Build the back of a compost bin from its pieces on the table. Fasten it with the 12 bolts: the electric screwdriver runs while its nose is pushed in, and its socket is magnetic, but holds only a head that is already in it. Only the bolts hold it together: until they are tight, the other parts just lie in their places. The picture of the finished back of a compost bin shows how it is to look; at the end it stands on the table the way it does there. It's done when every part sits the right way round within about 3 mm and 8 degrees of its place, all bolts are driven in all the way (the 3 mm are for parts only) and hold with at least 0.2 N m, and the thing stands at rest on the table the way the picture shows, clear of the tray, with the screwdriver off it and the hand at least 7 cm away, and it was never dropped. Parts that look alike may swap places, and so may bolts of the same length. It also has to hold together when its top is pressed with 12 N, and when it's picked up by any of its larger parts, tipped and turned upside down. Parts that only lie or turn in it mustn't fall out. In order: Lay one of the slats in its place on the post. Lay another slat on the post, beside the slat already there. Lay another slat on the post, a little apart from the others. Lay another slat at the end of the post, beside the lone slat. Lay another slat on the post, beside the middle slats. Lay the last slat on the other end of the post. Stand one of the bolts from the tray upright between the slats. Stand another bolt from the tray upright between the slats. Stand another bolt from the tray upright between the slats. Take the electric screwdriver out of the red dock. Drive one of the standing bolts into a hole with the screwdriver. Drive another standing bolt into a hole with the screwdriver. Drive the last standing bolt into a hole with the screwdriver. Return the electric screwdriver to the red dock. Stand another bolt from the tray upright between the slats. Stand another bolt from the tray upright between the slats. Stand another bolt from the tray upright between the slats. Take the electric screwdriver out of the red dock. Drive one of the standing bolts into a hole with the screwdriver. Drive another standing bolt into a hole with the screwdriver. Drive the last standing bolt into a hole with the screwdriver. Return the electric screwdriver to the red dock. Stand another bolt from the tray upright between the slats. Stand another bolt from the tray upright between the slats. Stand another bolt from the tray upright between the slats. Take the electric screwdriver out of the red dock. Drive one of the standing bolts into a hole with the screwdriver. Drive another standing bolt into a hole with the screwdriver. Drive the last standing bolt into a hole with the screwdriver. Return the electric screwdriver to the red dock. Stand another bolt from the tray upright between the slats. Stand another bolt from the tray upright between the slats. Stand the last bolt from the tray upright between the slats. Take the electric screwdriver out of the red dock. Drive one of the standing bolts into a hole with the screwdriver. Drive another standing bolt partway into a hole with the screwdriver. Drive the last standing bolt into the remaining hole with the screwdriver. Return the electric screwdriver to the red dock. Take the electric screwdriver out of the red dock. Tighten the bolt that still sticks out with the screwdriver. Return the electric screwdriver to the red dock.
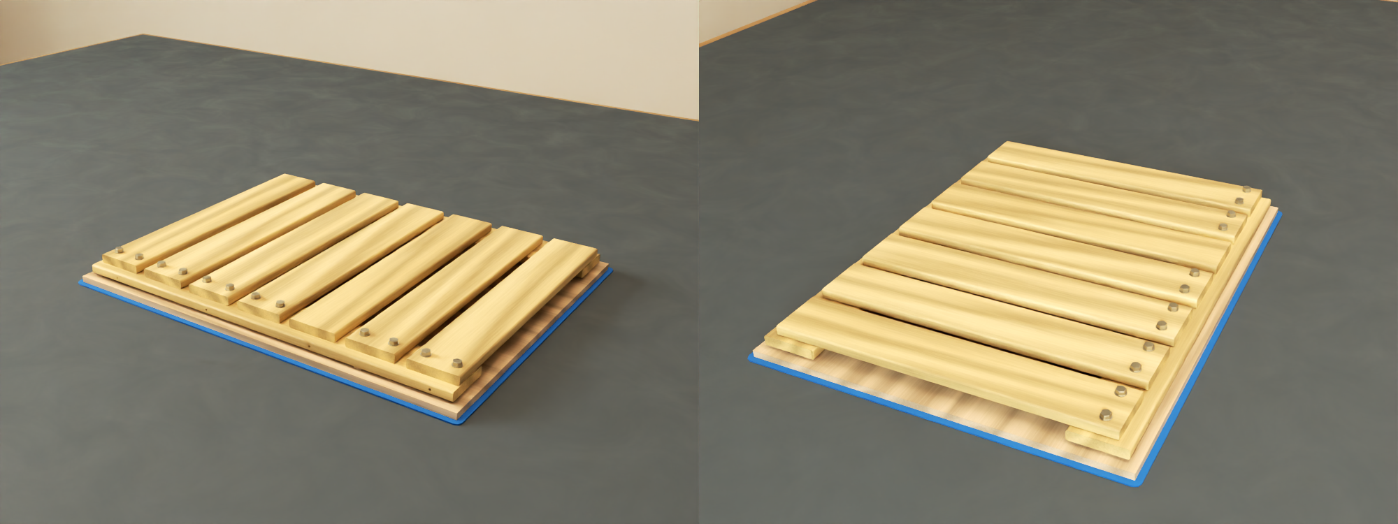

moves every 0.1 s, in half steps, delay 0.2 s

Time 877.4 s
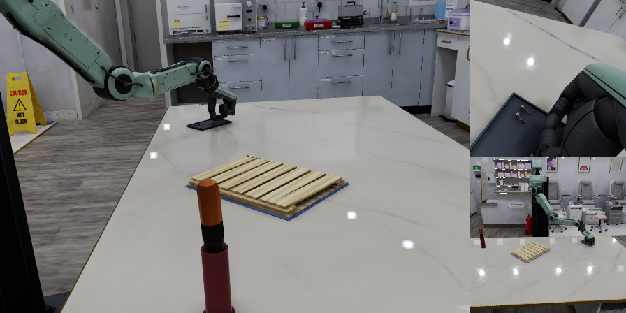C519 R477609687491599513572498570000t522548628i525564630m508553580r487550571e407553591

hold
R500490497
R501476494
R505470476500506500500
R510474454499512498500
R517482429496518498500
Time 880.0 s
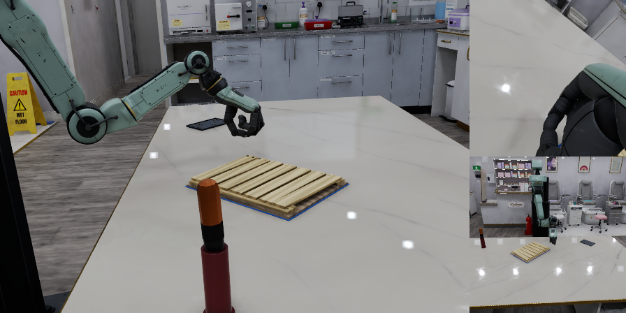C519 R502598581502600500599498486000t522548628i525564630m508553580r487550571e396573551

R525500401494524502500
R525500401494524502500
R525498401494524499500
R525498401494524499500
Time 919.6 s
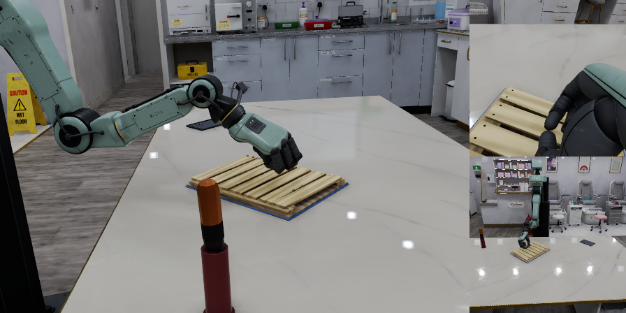C519 R521597524530590531576497435000t523545629i524568631m508553589r487548580e397573534

R473498596496482505500
R475500597494484505500
R474502598494484505500
R473502596495484504500
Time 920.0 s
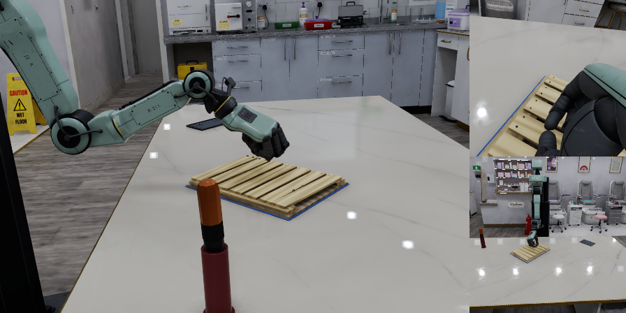C519 R515597545523592530584497445000t523545629i524568631m508553589r487548580e393575540

R474500598495482504500
R474500598495482504500
R474500598495484504500
R474500598495484504500
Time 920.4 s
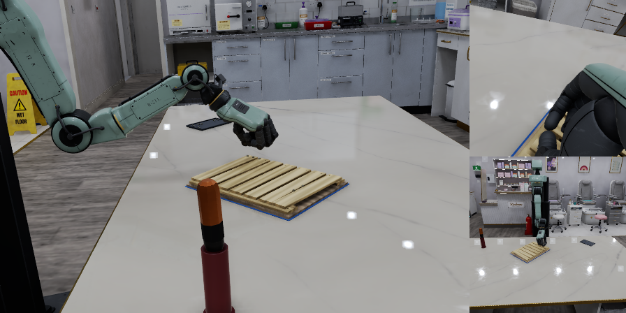C519 R509598567517594528590497457000t523545629i524568631m508553589r487548580e390576545

R473498596495484504500
R473498596494484502500
R471500597494482502500
R471500597495482504500
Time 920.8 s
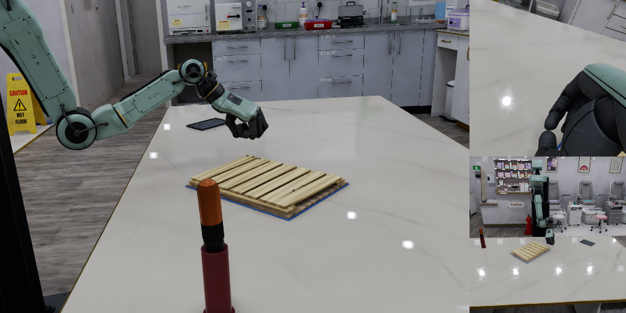C519 R502598589512596525595497468000t523545629i524568631m508553589r487548580e390575550

R473500596494484502500
R474502598494484502500
R473504596494484502500
R471502595494484502500
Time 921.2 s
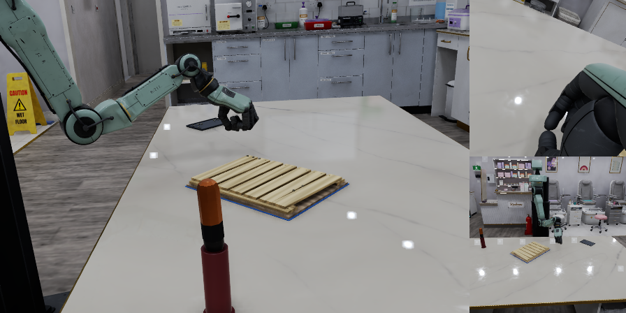C519 R496598611508597521598497480000t523545629i524568631m508553589r487548580e392573558

R473498593493484500500
R471498595493484500500
R468498597494484502500
R469502599496484501500
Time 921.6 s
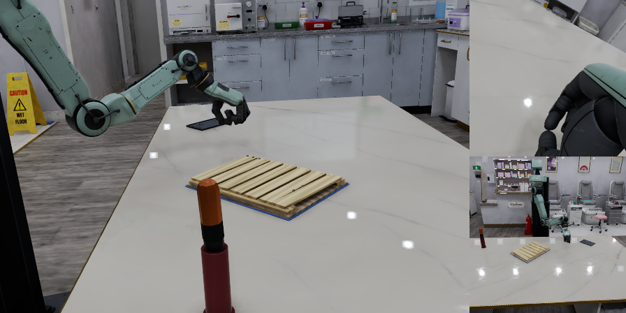C519 R489598632505599516600497492000t523545629i524568631m508553589r487549580e394570567

R472506599494484499500
R474508598493484500500
R474508598494484499500
R475510597494484499500
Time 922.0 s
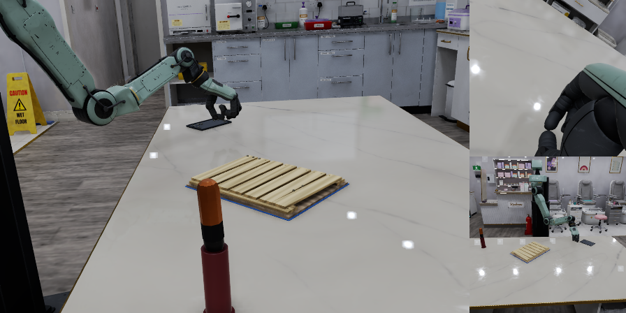C519 R483600654502599510600497505000t523545629i524568631m508553589r487548580e396565579

R477514595494484499500
R475516597494484499500
R473518596494484499500
R474516588496484498500
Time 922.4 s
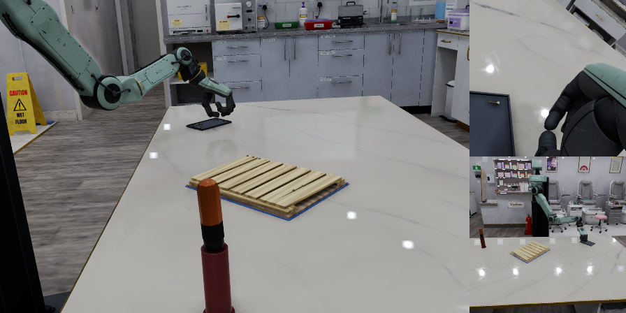C519 R477603675502600505599498517000t523545629i524568631m508553589r487549580e398557592

R479514574499488498500
R487516545499492498500
R495516519
R499512506
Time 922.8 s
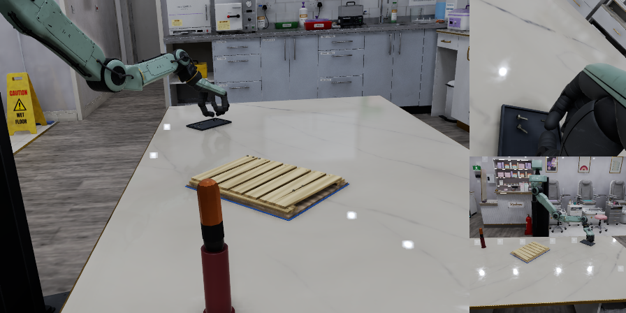C519 R472607691502600501596497526000t523545629i524568631m508553589r487548580e399547604

R501504502
hold
hold
hold
hold
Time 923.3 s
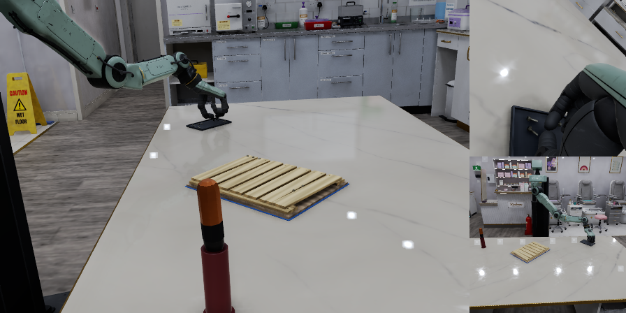C519 R472608692502600502596497526000t523545629i524568631m508553589r487548580e400547604

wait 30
R498504504500504500500
R496508508500510500500
R496510511500514500500
R496510511500516500500
